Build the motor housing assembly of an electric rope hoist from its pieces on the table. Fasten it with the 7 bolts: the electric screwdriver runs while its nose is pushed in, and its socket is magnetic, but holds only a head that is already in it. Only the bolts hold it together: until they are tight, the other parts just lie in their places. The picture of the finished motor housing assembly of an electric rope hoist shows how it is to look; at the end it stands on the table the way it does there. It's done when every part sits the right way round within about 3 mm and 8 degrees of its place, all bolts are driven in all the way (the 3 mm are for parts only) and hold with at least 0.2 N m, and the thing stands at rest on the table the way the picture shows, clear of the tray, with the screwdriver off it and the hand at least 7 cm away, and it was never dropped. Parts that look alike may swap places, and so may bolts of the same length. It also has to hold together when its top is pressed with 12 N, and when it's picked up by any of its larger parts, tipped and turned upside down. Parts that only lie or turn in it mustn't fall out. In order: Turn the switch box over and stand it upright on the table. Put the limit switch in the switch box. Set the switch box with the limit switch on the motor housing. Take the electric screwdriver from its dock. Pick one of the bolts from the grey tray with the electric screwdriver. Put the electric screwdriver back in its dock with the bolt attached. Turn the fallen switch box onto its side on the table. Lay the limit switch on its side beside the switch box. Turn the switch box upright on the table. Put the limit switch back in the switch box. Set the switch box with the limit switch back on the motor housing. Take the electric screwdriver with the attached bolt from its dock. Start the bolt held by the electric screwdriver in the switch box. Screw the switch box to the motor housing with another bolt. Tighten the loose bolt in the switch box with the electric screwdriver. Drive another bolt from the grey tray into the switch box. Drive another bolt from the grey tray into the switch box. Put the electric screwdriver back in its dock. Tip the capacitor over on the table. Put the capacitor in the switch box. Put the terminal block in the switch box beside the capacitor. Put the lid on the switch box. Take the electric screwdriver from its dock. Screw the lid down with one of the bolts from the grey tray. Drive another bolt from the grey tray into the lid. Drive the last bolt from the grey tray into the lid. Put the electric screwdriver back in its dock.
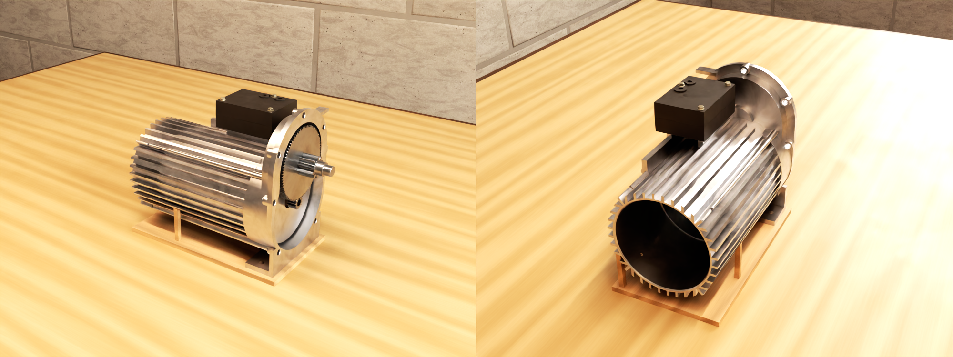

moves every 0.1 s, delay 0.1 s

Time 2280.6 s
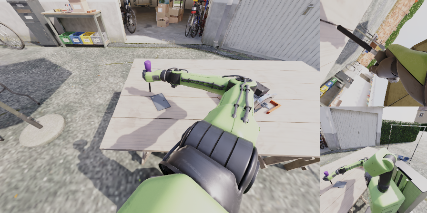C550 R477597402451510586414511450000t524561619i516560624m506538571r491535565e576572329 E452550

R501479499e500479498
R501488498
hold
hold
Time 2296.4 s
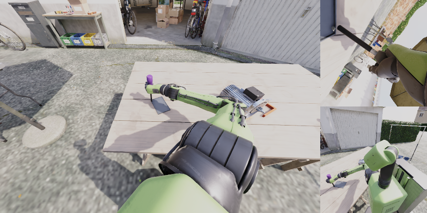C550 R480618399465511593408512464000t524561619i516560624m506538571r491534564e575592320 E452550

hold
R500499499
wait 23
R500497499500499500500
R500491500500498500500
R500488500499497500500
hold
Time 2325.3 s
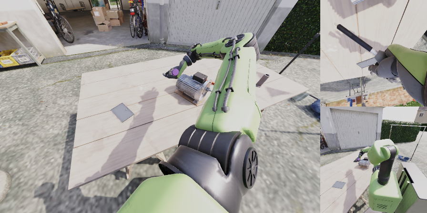C550 R506594400401511509505586448000t527562618i517555622m506538571r491534565e563539339 E452550

R515482523494516498500
R518483521493515499500
R521483519493515499500
R523485516492515500500
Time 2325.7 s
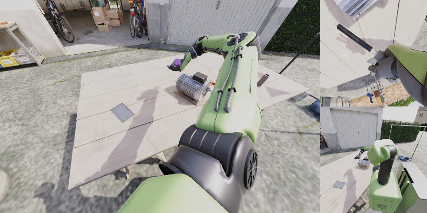C550 R514587411406516531494580440000t527562618i517555622m506538571r491534565e564538339 E452550

R525488513491514501500
R527489511491514501500t489519488
R529489509491514502500i504477488
R528490507491513502500
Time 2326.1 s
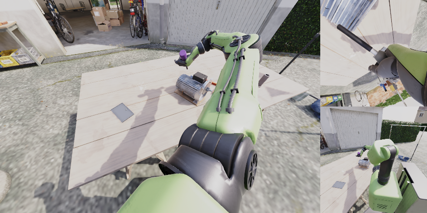C550 R527582417415520548479571433000t527562619i517555622m506538571r491534565e566540338 E452550

R527491505490513503500
R529491504490513503500
R531492502490513503500
R530493500490513503500
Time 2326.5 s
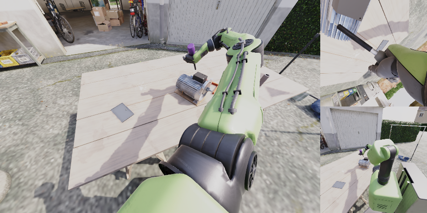C550 R540578420425524561462560429000t527562619i517555622m506538571r491534565e568542337 E452550

R528494499490513504500
R527494498490513504500
R527494497490513504500e503507498
R528495495490512504500
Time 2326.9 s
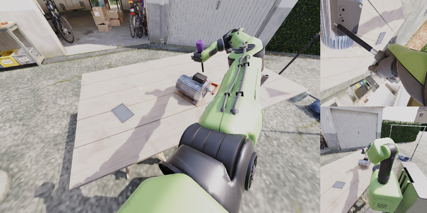C550 R554578420436529571444546431000t527562619i517555622m506538571r491534565e570546336 E452550

R528496494490512505500
R523494495491510504500
R517496494493508503500
R509497496
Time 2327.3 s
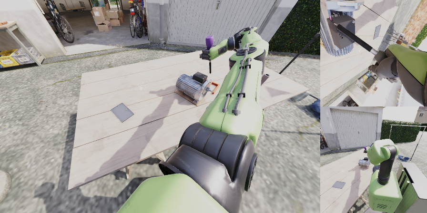C550 R565575418446536576431532435000t527562619i517555622m506538571r491534565e571547335 E452550

hold
R499499500499500500500
hold
hold
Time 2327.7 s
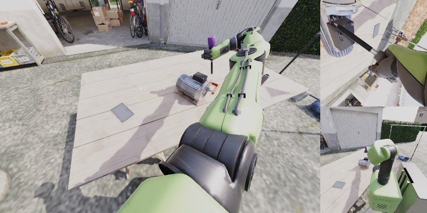C550 R567575417447536576429530436000t527562619i517555622m506538571r491534565e572548335 E452550

hold
hold
hold
hold
hold
hold
R500499499499500500500
hold
hold
hold
hold
Ri504477488
hold
hold
Rt489520487
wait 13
R499498499500500501500
R500495499502501505500
R501493499503502510500
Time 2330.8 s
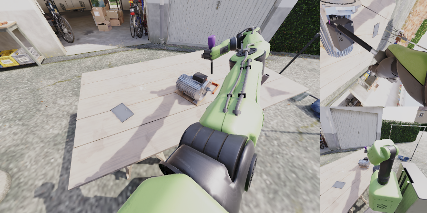C550 R567575417447536577428529437000t527562619i517554622m506538571r491534565e572548335 E452550

R501492498504502513500
R500492499504501514500t488520487
R497492500504501514500
R492492501504500514500
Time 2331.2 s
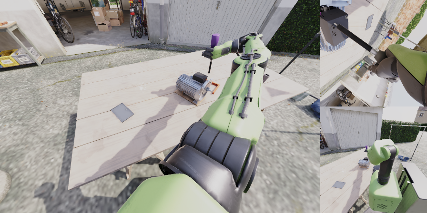C550 R567572417444521580422519440000t527562619i517554622m506538571r491534565e574552333 E452550

R484495503503498509500
R477497504501496503500
R475498505500496500500
R476498505499497499500
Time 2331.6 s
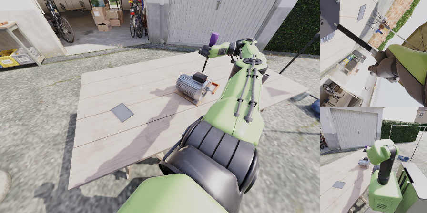C550 R560569419439510579422511439000t527562619i517554622m506538571r491534565e575554333 E452550

R480502502499497499500
R485507500
R491508499500498500500
R495504498
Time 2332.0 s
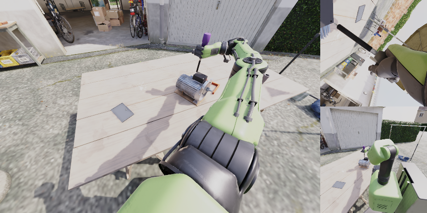C550 R551571421436510576425511435000t527562619i517554622m506538571r491534565e575554333 E452550

R498501499
hold
hold
hold
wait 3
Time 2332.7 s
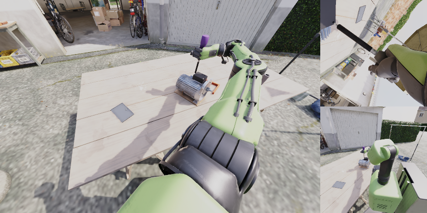C550 R550572420435510576425511435000t527562619i517554622m506538571r491534565e575555333 E452550

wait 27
R500499499
R499500499
R499501499
hold
R500499499
hold
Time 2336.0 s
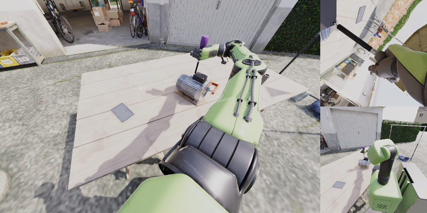C550 R550573420435510576425511435000t527562619i517554622m506538571r491534565e575555333 E452550

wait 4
Rt487520487
hold
R500500499
R500502499
R500503499
R500502499
hold
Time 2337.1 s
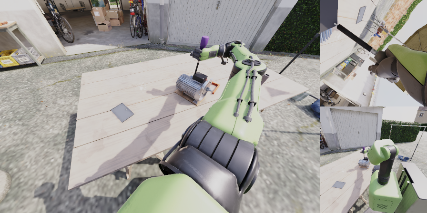C550 R550574420435510576425511435000t526562619i517554622m506538571r491534565e575556333 E452550

Rr500502495
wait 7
R500500500
R500497501
R500496501
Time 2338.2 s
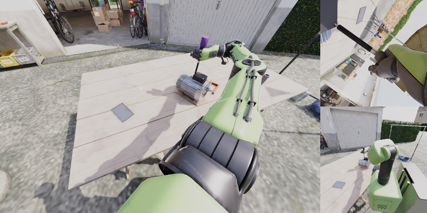C550 R550574420435511576425511435000t526562619i517554622m506538571r491534564e575556333 E452550

R500496501
hold
R500498499500500500500
hold
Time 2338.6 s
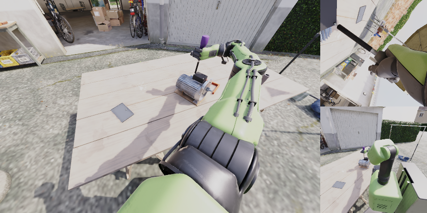C550 R550573420436510576425511435000t526562619i517554622m506538571r491534564e575555333 E452550

hold
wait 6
R499500499
R498501499
R499502499
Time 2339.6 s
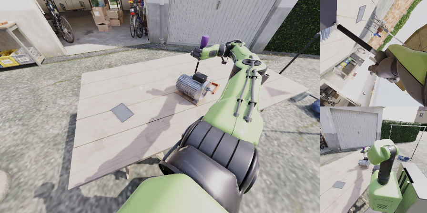C550 R550573420436509576425511435000t526562619i517554622m506538571r491534564e575556333 E452550

R500502499
R500501499
hold
hold
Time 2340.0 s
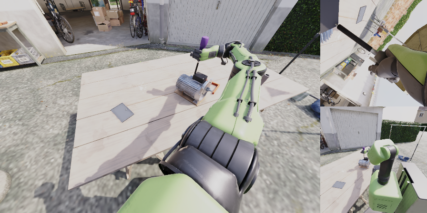C550 R550574420436509576425511435000t526562619i517554622m506538571r491534564e575556333 E452550

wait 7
R499500500
R499502500
R500502500
hold
hold
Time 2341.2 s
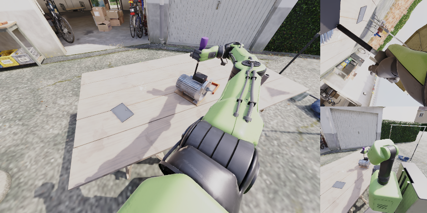C550 R550575421436510576425511435000t526562619i517554622m506538571r491534564e575557333 E452550

hold
R500500500500500499500
hold
R499500500500500500500
hold
R500500500
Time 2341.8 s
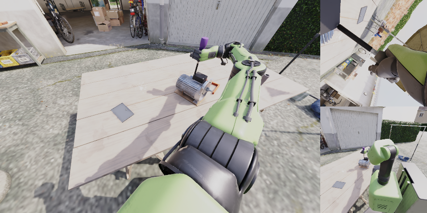C550 R550575421436510576425511435000t526562619i517554622m506538571r491534564e575556333 E452550

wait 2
R500501500
R500503501500501500500
R500505501
R500506501
R500505501
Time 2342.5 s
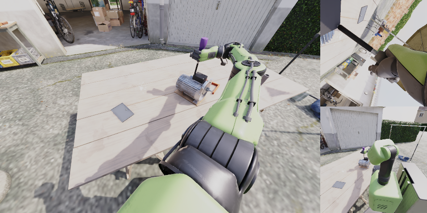C550 R550576421437511577424511436000t526562619i517554622m506538571r491534564e575557333 E452550

hold
hold
hold
hold
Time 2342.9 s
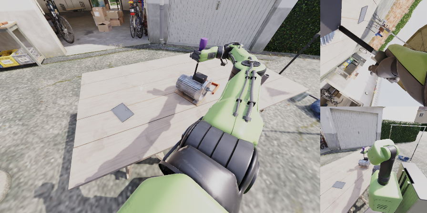C550 R550576421437511577424511436000t526562619i517554622m506538571r491534564e575557333 E452550

hold
R500501500
R500499500
R500499500501499501500
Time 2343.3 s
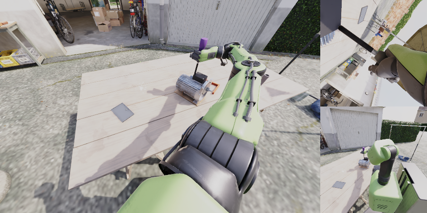C550 R550576421437511577424511436000t526562619i517554622m506538571r491534564e575556333 E452550

R500499499
hold
R500500500
hold
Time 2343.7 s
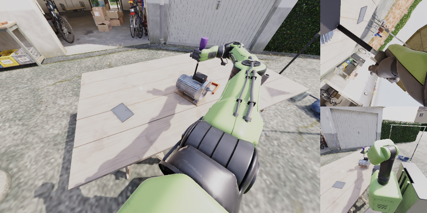C550 R550575421436511576425511435000t526562619i517554622m506538571r491534564e575556333 E452550

hold
hold
hold
hold
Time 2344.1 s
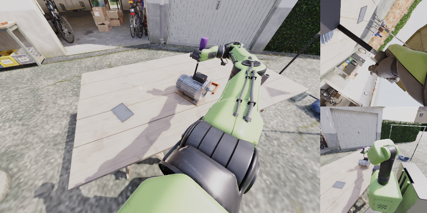C550 R550575421436511576425511435000t526562619i517554622m506538571r491534564e575556333 E452550

hold
hold
hold
hold
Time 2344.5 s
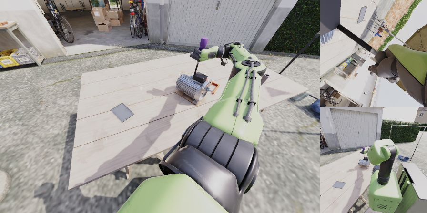C550 R550575421436511576424511435000t526562619i517554622m506538571r491534564e575556333 E452550

hold
hold
hold
hold
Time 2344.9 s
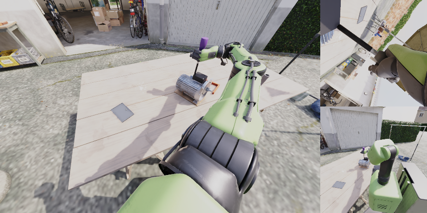C550 R550575421436511576425511435000t526562619i517554622m506538571r491534564e575556333 E452550

hold
Rt486521486
hold
hold
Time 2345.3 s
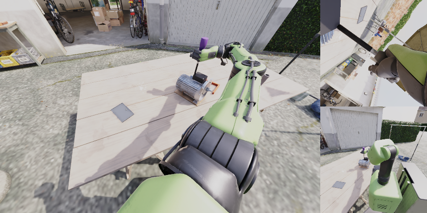C550 R550575421436511576425511435000t526562619i517554622m506538571r491534564e575556333 E452550

hold
hold
hold
hold
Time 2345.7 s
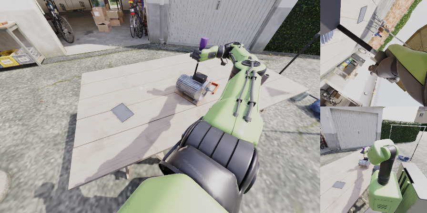C550 R550575421436511576425511435000t526562619i517554622m506538571r491534564e575556333 E452550

hold
hold
hold
hold
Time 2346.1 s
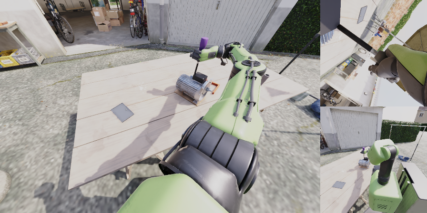C550 R550575421436511576425511435000t526562619i517554622m506538571r491534564e575556333 E452550

hold
hold
R500501500
R500503501
